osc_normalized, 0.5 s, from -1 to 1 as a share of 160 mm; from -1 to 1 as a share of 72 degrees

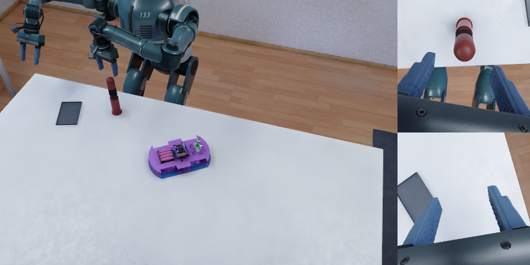R 478 -329 232, 52 7 -85, 14 -99 0, 60. L 382 34 251, 0 1 -100, -8 -100 -1, 70. Base. Camera 1404 1029 1378, -59 -32 -74, -48 88 0

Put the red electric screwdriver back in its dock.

done
